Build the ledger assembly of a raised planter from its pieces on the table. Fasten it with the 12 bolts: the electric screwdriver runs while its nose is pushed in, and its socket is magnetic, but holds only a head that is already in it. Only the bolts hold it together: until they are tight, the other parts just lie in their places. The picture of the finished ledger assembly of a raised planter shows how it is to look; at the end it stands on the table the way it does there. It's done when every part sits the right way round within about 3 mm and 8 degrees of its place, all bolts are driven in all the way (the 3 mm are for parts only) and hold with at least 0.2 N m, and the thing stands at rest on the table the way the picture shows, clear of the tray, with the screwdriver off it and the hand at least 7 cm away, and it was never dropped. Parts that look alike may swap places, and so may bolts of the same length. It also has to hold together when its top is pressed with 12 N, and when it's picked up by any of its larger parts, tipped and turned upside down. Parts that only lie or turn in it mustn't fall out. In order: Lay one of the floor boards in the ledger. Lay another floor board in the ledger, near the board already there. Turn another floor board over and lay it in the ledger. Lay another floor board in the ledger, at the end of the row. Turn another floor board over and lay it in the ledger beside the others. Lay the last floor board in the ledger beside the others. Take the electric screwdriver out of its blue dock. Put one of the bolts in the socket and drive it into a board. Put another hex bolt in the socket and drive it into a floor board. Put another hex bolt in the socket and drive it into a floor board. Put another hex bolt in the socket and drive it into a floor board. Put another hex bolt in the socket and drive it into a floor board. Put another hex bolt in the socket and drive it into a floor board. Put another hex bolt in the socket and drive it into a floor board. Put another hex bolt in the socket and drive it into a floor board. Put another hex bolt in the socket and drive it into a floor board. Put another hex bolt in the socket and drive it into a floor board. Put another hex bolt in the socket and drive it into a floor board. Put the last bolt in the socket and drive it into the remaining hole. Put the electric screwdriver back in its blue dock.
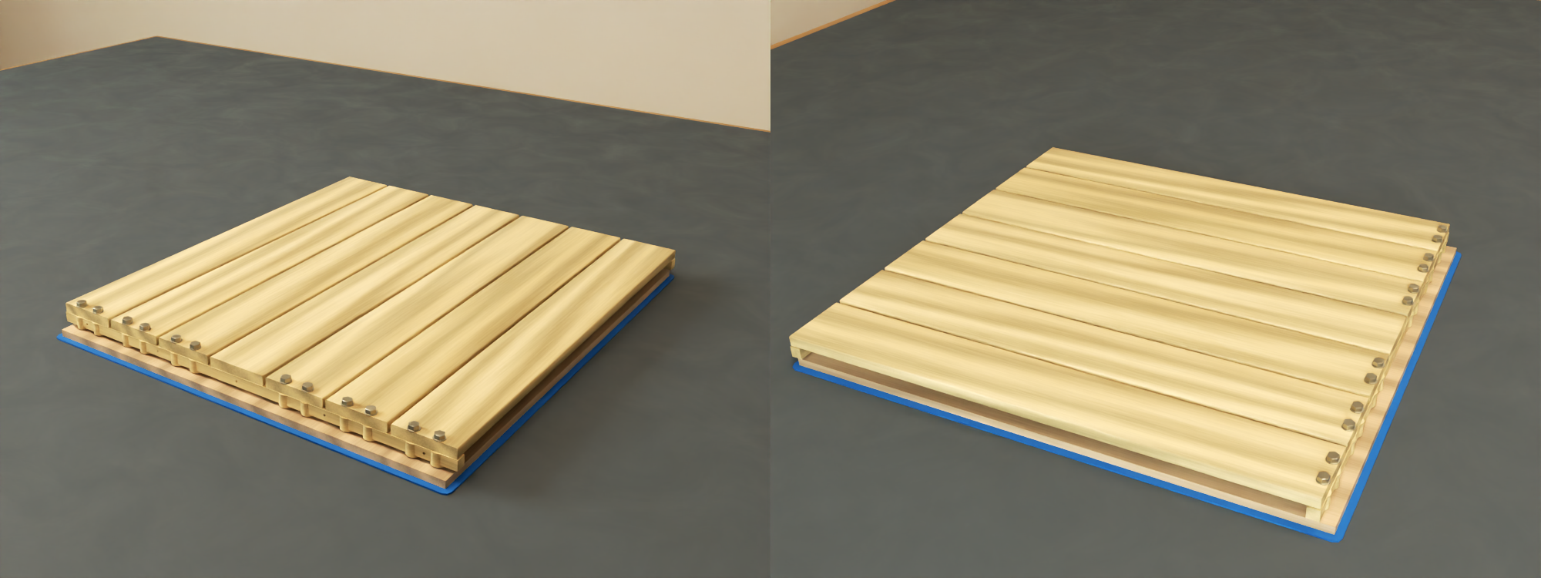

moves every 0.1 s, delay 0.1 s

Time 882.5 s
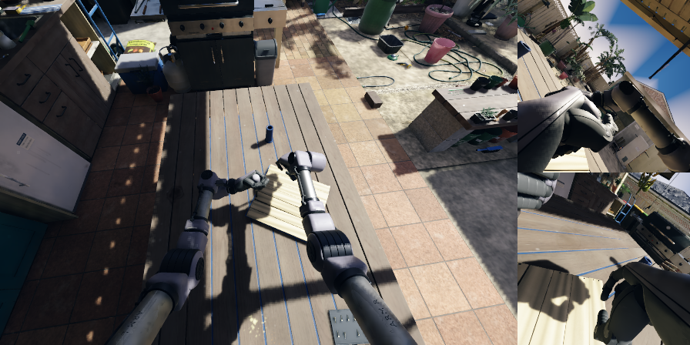C560 R528691360499600500439500579006t515532608i522561610m505544574r489540566l473538559e540625264 L506658324584489447447508415000t536440604i521465571m505466571r490469565l474468559e446635255 E500560

hold
hold
Lr499487490
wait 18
R500497499 L499502499
R502486495500498500500 L499497500
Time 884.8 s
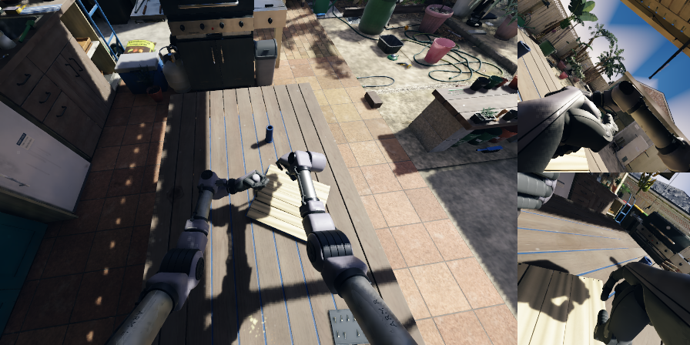C560 R528691360499600500439500579006t515532608i522561610m505544574r489540566l473538559e540625264 L506658324584489447447508416000t536440604i521465571m505466570r490470565l474468558e446635255 E500560

R504477487500496500500 L498491500
R511482473500491500500 L498483500
R517491460499487500500 L496473500500499500500
R520497455499485500500 L487471498500497500500
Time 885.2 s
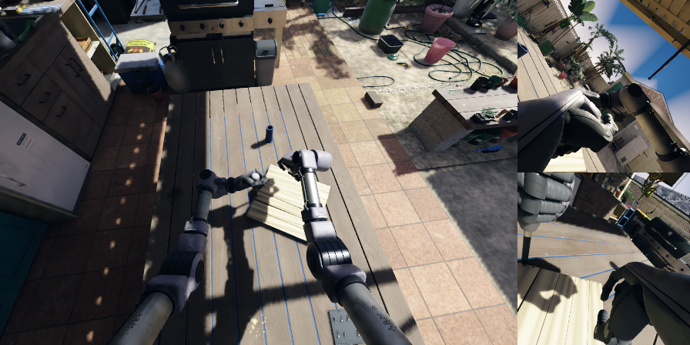C560 R530683354500600501434499575006t515532608i522561610m505544574r489540566l473538559e541632258 L506654324584489446447508416000t536440604i521465571m505466570r490470565l474468558e446637253 E500560

R521498454499484500500 L475471497499495500500
R519499455499484501500 L467473496499493500500
R520498455499484501500 L463473496500492499500m500491487r499486491
R520499454499484500500 L463475495500493499500
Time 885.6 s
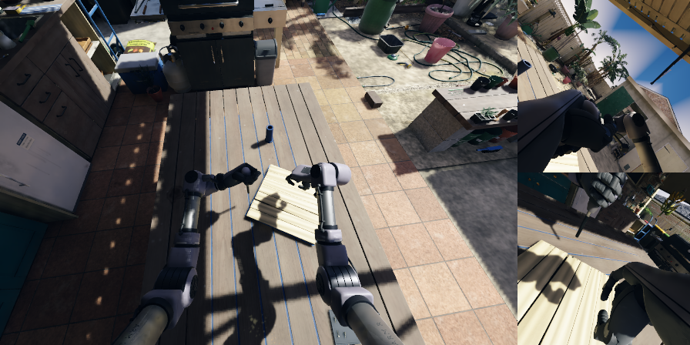C560 R539681334500600501418499558006t515532608i522561610m505544574r489540566l473538559e549643244 L496641323588489453453507412000t536440604i521465571m505466570r490470565l474468558e440643243 E500560

R521500454499484500500 L464476496500493499500
R521502454499484501500 L468478496500493499500
R521502455499484501500 L476484497500495499500
R522500453499483500500 L486490499
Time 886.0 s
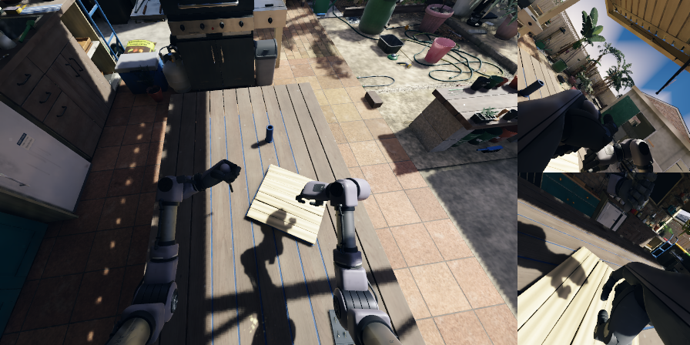C560 R547681314499600501407499537006t515532608i522561610m505544574r489540566l473538559e560648230 L481631322592488463464507407000t536440604i521465571m505466570r490469565l474468558e427646235 E500560

R521499453498484500500
R521500455498485500500 L501500500500500500500r499487490
R521500455499484501500
R520500455499484501500
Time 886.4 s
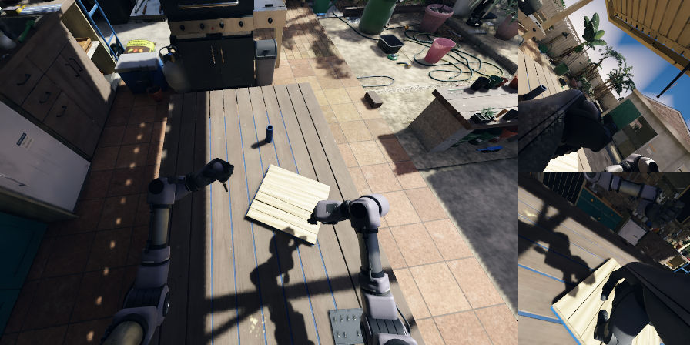C560 R557681291500600501401500511006t515532608i522561610m505544574r489540566l473538559e580648212 L477629321593488465466507406000t536440604i521465571m505466570r490469565l474468558e423646234 E500560

R520501454499484500500
R519501455499484500500
R519500454499484501500
R520500453499485501500 Ll498491490
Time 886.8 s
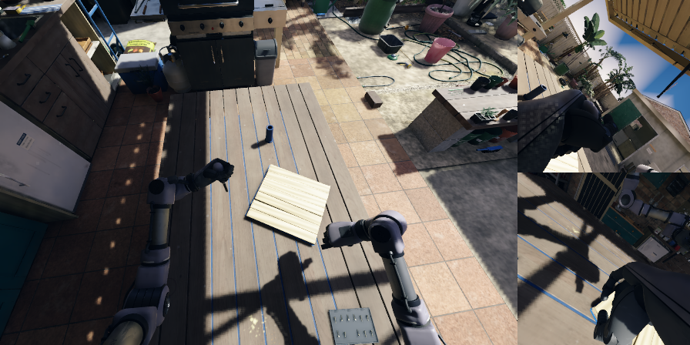C560 R566681271500600501401500486006t515532608i522561610m505544574r489540566l473538559e599639196 L477629321593487465466507406000t536440604i521465571m505466570r490469565l474468558e423646234 E500560

R521500453499485501500
R521500454499484501500
R520500456500485500500
R519499458500486500500 Lm500491488
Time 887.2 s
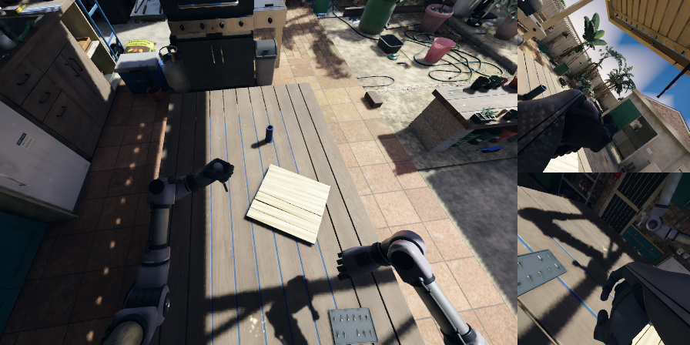C560 R573681253499600500406500466006t515532608i522561610m505544574r489540566l473538559e615624187 L477629321593487465466507406000t536440604i521465571m505466570r490469565l474468558e423646234 E500560

R516499465499488501500
R509499481499493501500
hold
hold
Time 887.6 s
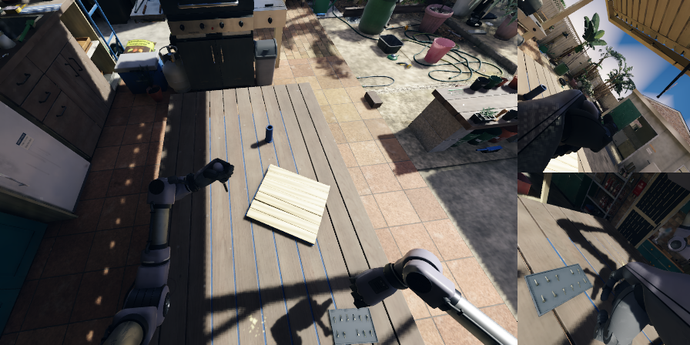C560 R580680238500600500413499451006t515532608i522561610m505544574r489540566l473538559e630600187 L478629321593487465466507406000t536440604i521465571m505466570r490469565l474468558e423646234 E500560

R500500500500500500500
hold
hold
hold
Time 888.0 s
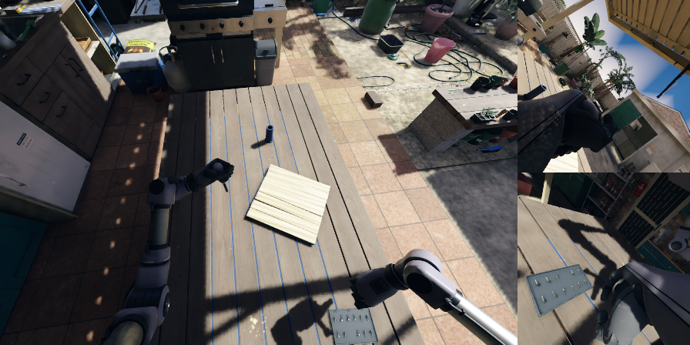C560 R580680238499600500413499451006t515532608i522561610m505544574r489540566l473538559e630599187 L477629321593487465466507406000t536440604i521465571m505466570r490469565l474468558e423646234 E500560

B498500499
B488501496
B472502491
B459503486
B454503484
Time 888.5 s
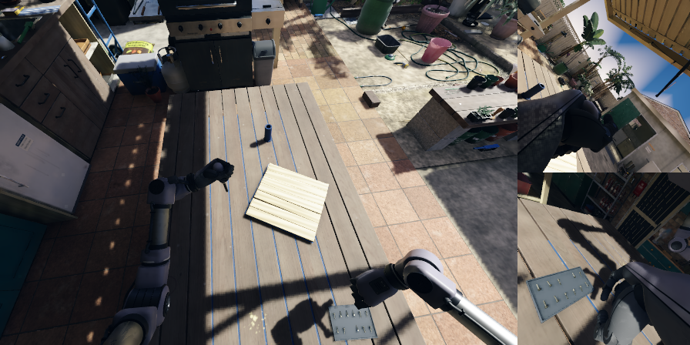C560 R584681237499600500413499451006t515532608i522561610m505544574r489540566l473538559e634600181 L482629320593487464465508407000t536440604i521465571m505466570r490469565l474468558e428647230 E500560

B458503486
B470502490
B487501495
hold
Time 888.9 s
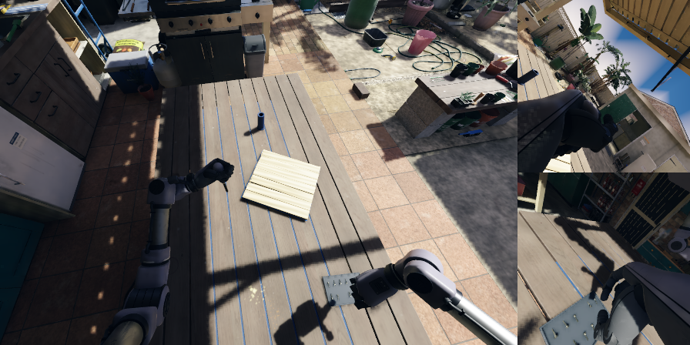C560 R585681238499600499413499450006t515532608i522561610m505544574r489540566l473538559e636600188 L483630320593487465466507406000t536440604i521465571m505466570r490469565l474468558e429647233 E500560

hold
hold
hold
hold
